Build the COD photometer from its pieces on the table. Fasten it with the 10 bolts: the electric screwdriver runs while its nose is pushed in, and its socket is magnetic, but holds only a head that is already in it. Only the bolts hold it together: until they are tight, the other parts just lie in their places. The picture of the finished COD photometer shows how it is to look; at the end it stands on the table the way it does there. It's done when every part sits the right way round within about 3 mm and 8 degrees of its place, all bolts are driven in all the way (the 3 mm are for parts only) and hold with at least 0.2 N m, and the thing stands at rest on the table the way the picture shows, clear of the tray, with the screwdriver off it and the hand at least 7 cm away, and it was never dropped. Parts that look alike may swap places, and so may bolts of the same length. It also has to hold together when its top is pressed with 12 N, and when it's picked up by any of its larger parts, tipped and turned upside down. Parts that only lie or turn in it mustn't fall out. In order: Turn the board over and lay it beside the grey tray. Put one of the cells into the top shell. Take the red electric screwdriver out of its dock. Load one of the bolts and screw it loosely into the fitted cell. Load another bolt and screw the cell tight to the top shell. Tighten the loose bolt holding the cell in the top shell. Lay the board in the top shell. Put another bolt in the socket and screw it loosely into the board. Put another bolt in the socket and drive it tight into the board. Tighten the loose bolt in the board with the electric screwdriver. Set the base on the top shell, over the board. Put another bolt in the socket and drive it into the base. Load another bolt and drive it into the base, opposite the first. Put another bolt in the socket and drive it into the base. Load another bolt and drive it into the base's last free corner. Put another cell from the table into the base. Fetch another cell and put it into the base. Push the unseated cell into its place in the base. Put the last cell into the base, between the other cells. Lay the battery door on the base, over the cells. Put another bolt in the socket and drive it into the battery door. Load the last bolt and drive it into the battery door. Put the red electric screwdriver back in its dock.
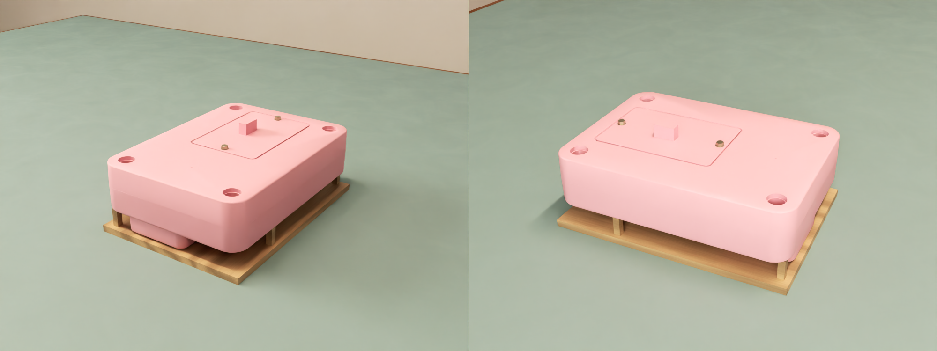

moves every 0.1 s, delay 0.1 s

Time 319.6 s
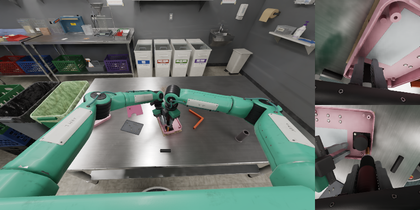C546 R518639349500600500553500415030e607586321 L513668364526587457585501553014e437583328

R499505498
R499505498
hold
hold
hold
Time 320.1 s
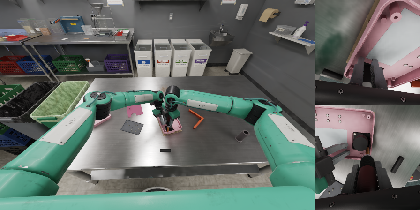C546 R518640349500600500553500415030e607586321 L513668364526587457585501553014e437583329

hold
hold
hold
hold
hold
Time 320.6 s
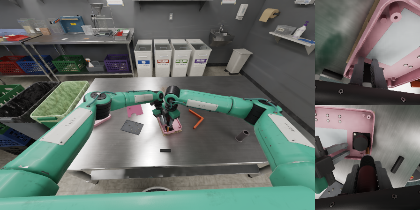C546 R518640349500600500553500415030e607586321 L513668364526587457585501553014e437583328

hold
hold
hold
hold
hold
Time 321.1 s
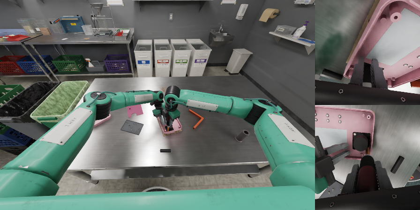C546 R518640349500600500553500415030e607586321 L513668364526587457585501553014e437583328

hold
hold
hold
hold
hold
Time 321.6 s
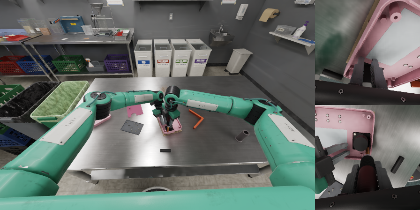C546 R518640349500600500553500415030e607586321 L513668364526587457585501553014e437583328

hold
hold
hold
hold
hold
